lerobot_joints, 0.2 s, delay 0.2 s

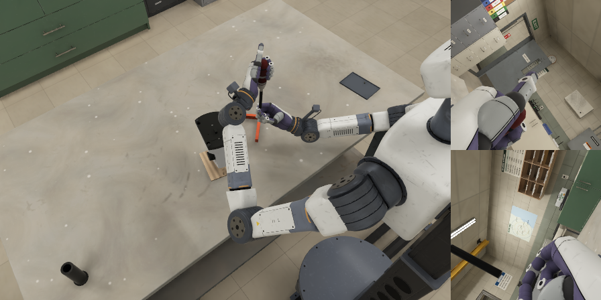R joints 30 17 -63 76 43 35 93, 561 84 206, 6 91 42, 99 -11 9, 0, tips 18 40 106, 19 53 107, 6 44 68, -10 42 60, -22 40 55. L joints 33 27 -24 102 113 -43 33, 535 22 421, -34 -93 16, -94 33 -11, 0, tips 68 -94 79, 22 -40 78, 5 -38 75, -11 -36 71, -29 -46 74. Torso joints 723. Base. Camera -69 624 1165, 49 -31 -81, -59 -80 -6
{"right_j1.pos": 30.1, "right_j2.pos": 17.1, "right_j3.pos": -63.4, "right_j4.pos": 75.9, "right_j5.pos": 42.8, "right_j6.pos": 35.0, "right_j7.pos": 92.8, "right_grip.pos": 0, "right_thumb_x.pos": 18.3, "right_thumb_y.pos": 40.3, "right_thumb_z.pos": 105.8, "right_index_x.pos": 19.0, "right_index_y.pos": 52.9, "right_index_z.pos": 107.3, "right_middle_x.pos": 6.4, "right_middle_y.pos": 44.2, "right_middle_z.pos": 67.9, "right_ring_x.pos": -10.1, "right_ring_y.pos": 41.6, "right_ring_z.pos": 60.0, "right_little_x.pos": -21.8, "right_little_y.pos": 39.9, "right_little_z.pos": 54.9, "left_j1.pos": 33.3, "left_j2.pos": 26.6, "left_j3.pos": -23.8, "left_j4.pos": 102.4, "left_j5.pos": 113.3, "left_j6.pos": -43.1, "left_j7.pos": 33.4, "left_grip.pos": 0, "left_thumb_x.pos": 67.5, "left_thumb_y.pos": -94.2, "left_thumb_z.pos": 78.7, "left_index_x.pos": 21.7, "left_index_y.pos": -40.1, "left_index_z.pos": 78.3, "left_middle_x.pos": 5.2, "left_middle_y.pos": -38.0, "left_middle_z.pos": 74.9, "left_ring_x.pos": -11.1, "left_ring_y.pos": -35.8, "left_ring_z.pos": 71.2, "left_little_x.pos": -28.8, "left_little_y.pos": -45.6, "left_little_z.pos": 74.4, "t1.pos": 723.2, "forward.pos": 0.0, "left.pos": 0.0, "turn_left.pos": 0.0}

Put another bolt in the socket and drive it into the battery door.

{"right_j1.pos": 22.1, "right_j2.pos": 12.6, "right_j3.pos": -53.4, "right_j4.pos": 81.7, "right_j5.pos": 46.6, "right_j6.pos": 30.3, "right_j7.pos": 79.0, "right_grip.pos": 0, "right_thumb_x.pos": 18.5, "right_thumb_y.pos": 41.8, "right_thumb_z.pos": 104.5, "right_index_x.pos": 19.3, "right_index_y.pos": 51.7, "right_index_z.pos": 106.3, "right_middle_x.pos": 6.4, "right_middle_y.pos": 44.4, "right_middle_z.pos": 67.3, "right_ring_x.pos": -10.3, "right_ring_y.pos": 41.4, "right_ring_z.pos": 59.2, "right_little_x.pos": -21.5, "right_little_y.pos": 39.8, "right_little_z.pos": 55.0, "left_j1.pos": 33.5, "left_j2.pos": 26.7, "left_j3.pos": -23.9, "left_j4.pos": 102.4, "left_j5.pos": 113.1, "left_j6.pos": -43.1, "left_j7.pos": 33.6, "left_grip.pos": 0, "left_thumb_x.pos": 64.0, "left_thumb_y.pos": -95.9, "left_thumb_z.pos": 79.6, "left_index_x.pos": 21.7, "left_index_y.pos": -39.7, "left_index_z.pos": 74.6, "left_middle_x.pos": 5.2, "left_middle_y.pos": -38.7, "left_middle_z.pos": 69.4, "left_ring_x.pos": -11.2, "left_ring_y.pos": -36.5, "left_ring_z.pos": 67.0, "left_little_x.pos": -28.9, "left_little_y.pos": -46.0, "left_little_z.pos": 73.2, "t1.pos": 723.4, "forward.pos": 0.0, "left.pos": -0.1, "turn_left.pos": 0.0}
